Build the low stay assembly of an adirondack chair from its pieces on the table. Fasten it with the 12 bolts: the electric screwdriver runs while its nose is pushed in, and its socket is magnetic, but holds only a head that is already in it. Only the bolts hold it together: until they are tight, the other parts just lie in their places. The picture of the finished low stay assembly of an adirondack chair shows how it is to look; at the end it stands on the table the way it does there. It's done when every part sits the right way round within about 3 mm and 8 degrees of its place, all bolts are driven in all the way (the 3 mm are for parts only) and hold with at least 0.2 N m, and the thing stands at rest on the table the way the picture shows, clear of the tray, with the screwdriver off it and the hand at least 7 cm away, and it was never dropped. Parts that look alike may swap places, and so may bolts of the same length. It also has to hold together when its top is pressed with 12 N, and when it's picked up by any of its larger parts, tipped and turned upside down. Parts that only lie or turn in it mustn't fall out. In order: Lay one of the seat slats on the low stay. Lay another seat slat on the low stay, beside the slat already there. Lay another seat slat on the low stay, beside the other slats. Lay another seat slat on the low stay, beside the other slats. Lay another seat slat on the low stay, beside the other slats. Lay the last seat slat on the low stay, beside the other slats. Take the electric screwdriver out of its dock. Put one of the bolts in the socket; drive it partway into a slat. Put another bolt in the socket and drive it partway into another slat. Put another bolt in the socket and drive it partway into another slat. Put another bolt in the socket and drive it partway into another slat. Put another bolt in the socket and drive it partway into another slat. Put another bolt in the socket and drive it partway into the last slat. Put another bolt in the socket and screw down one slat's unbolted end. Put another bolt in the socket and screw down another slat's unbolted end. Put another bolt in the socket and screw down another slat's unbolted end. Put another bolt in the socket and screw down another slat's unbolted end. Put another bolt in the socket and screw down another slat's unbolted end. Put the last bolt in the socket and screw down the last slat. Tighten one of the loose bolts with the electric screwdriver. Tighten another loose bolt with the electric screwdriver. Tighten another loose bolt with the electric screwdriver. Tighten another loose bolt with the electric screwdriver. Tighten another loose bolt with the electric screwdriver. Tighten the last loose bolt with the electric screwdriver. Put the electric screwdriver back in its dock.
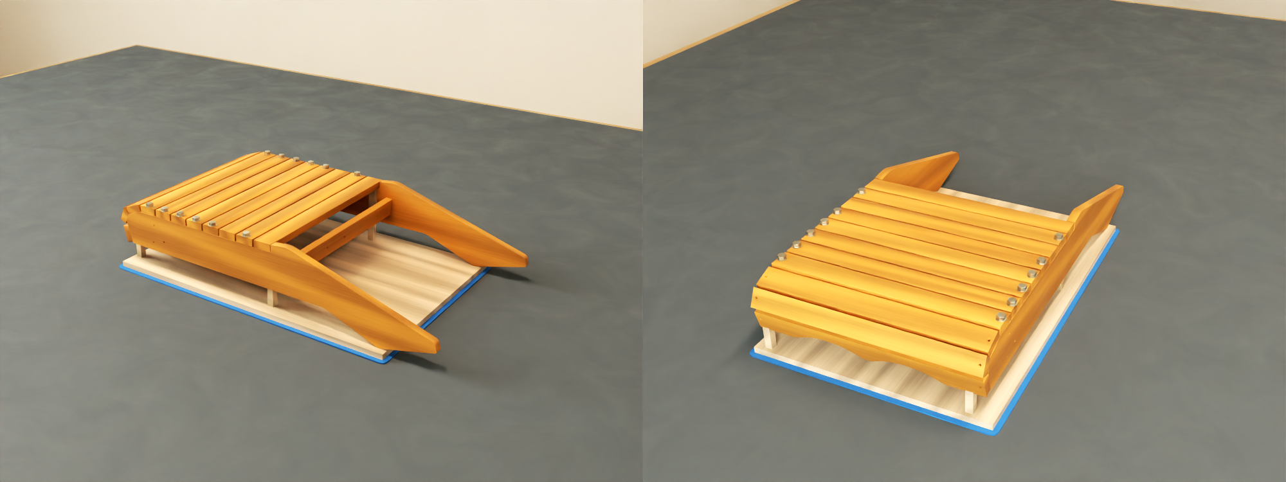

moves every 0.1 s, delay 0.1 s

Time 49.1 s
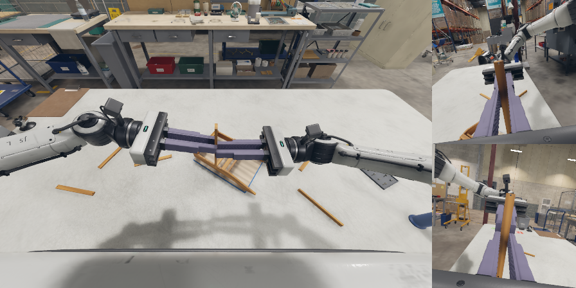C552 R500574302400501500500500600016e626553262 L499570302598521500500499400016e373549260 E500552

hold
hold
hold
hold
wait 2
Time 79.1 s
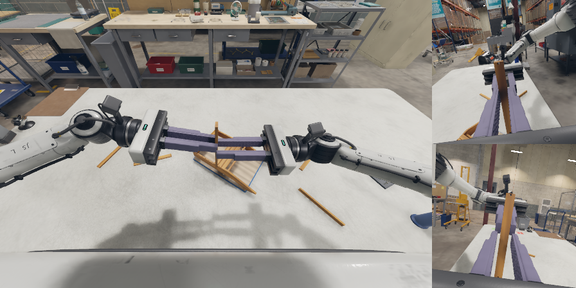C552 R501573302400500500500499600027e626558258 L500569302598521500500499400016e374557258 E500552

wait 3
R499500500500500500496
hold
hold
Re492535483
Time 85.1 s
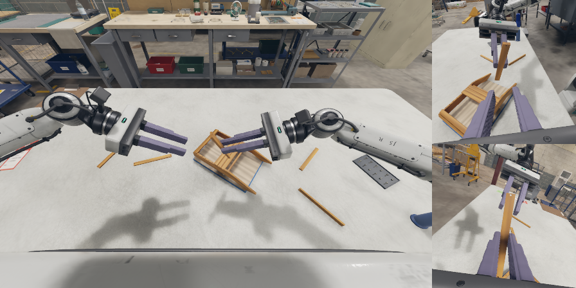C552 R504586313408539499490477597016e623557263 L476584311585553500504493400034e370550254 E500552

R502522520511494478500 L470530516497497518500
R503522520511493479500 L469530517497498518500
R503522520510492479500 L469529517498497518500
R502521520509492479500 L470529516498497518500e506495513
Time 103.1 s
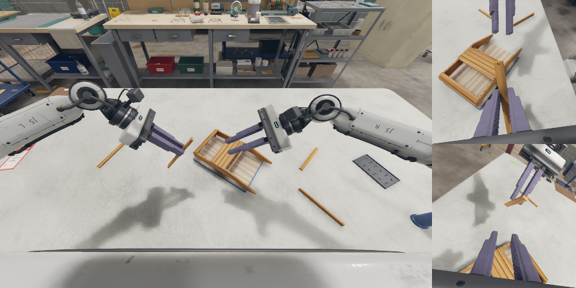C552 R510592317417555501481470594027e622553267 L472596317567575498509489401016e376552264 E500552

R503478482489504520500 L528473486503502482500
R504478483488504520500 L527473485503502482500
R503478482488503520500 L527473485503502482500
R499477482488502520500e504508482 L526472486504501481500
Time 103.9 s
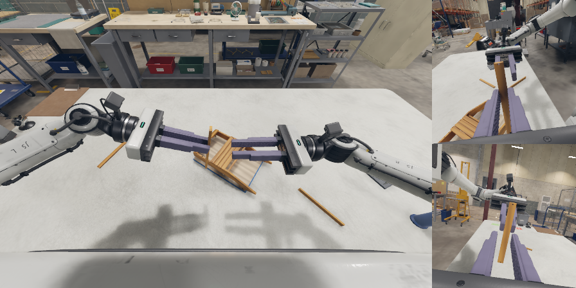C552 R510574303400502501501499600027e628562250 L496574305595531500501497400016e375561257 E500552

R489500499 L507491496501500494500
R494500500 L504495497501500497500
R497500500 L503498498500500498500
hold
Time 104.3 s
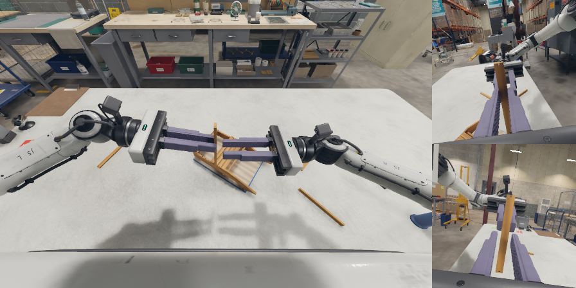C552 R505573303400501501501499600027e626565252 L499569302598521500500499400016e376564256 E500552

R499501500
hold
hold
hold
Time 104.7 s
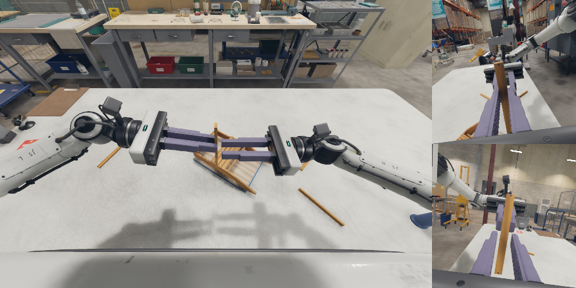C552 R504574303400501501501499600027e625565252 L500569302598521500500499400016e376564256 E500552

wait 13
R499500500
R497500500499500500500
R495500500
R494501500
R495501500
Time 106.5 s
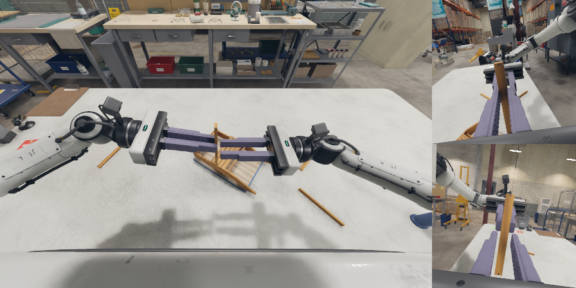C552 R503574303400501501501500600027e625565253 L500569302598521500500499400016e376564256 E500552

R496500500
R496500500
R497500500
R498500500
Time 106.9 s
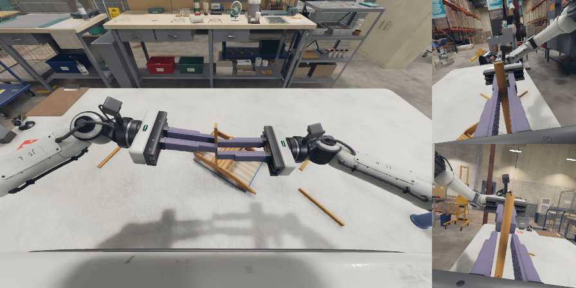C552 R501574303400501501501500600027e624566254 L500569302598521500500499400016e376564256 E500552

R498500500
hold
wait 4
R499500500500500500485
hold
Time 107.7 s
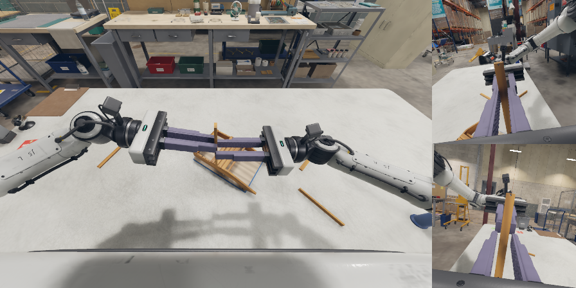C552 R500574303400501501501500600027e624566254 L499569302598521500500499400016e376564256 E500552

hold
R499500500
hold
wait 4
Re489528487
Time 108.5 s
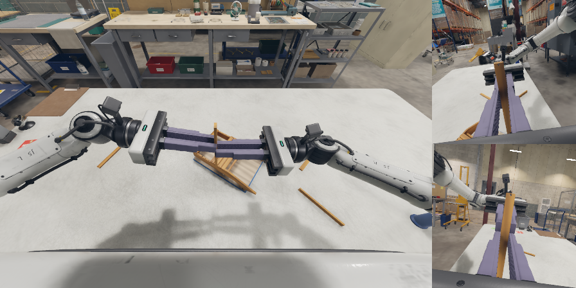C552 R500574303400501501501500600016e624567254 L499569302598521500500499400016e376564256 E500552

hold
hold
hold
hold
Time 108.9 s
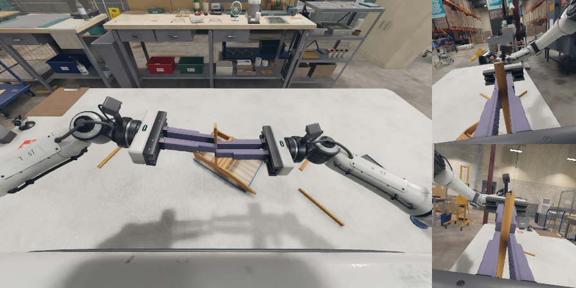C552 R500574303400501501501500600016e621573251 L499569302598521500500499400016e376564256 E500552

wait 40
L501500500500500500514
hold
hold
L501500499
hold
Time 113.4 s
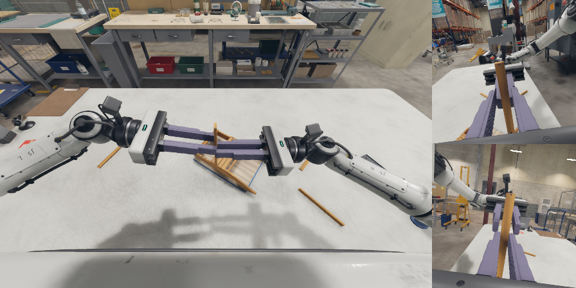C552 R500574302400501501501500600016e621574251 L499569302598521500500499400029e376564256 E500552

R501500500 L498499499
R503500500 L493499500500500500505
R505500500 L478500503495499502500e489487489
R508500501 L463502505487497504500
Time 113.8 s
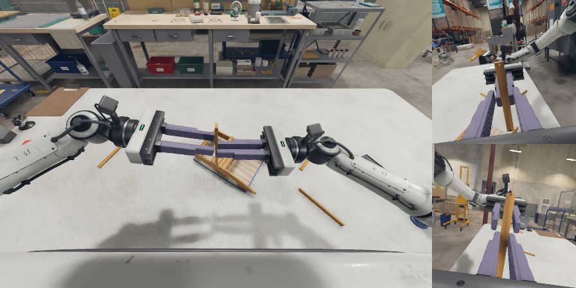C552 R501574302400501501501500600016e621573251 L497569302598521500501498400034e375563255 E500552

R509504504502500496500 L461508508479494507500
R508509508505499492500 L467515510472492509500
R504512511507499489500 L470518512469490510500
R500513512507499488500 L470518511469489510500
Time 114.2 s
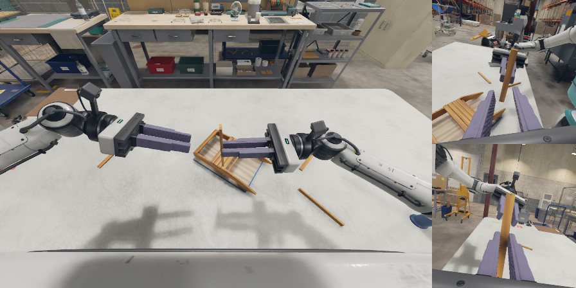C552 R504577305400509500500495600016e623571251 L481573306595532500513464408034e369555249 E500552

R499514513508499487500 L470518510470487510500
R499514513508499486500 L469518511470486511500
R499514513508498486500 L469518511471485511500
R499514513508498487500 L469518511472484511500
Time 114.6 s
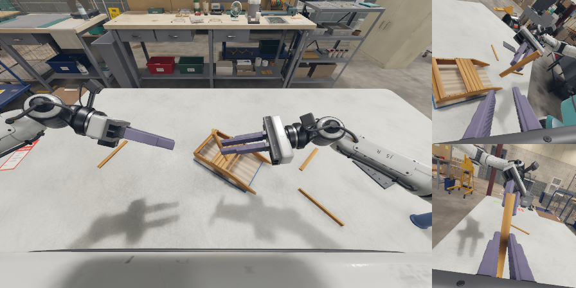C552 R504583310404528501496483599016e622566258 L467581311588547500537430438034e367549248 E500552

R500514513507497487500 L469518511472483511500
R500514513507497487500 L470517512473481511500
R500514513507497487500 L470518512474480510500
R500513513507496487500 L469518511474480510500
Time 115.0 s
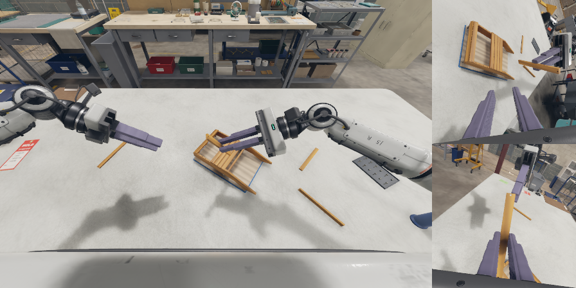C552 R503589316411546500487474596016e619563266 L454588316580560501560421484034e367547248 E500552

R500513513507496487500 L469518511475479511500
R500514513507496486500 L469518512476477511500
R501513513506495486500 L469517512477476511500
R501512513506495487500 L468517511478476511500
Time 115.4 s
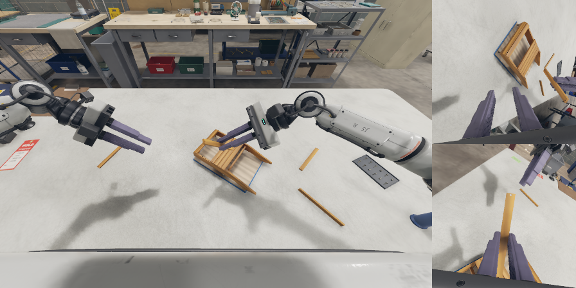C552 R503595322423563501474468591016e614559274 L440596322569572501567435535034e368546250 E500552

R501513513506495487500 L469517511480475511500
R501513512506494487500 L469517511481474511500
R501513513505494487500 L468517511481473511500
R501513513505494487500 L468516512482472511500
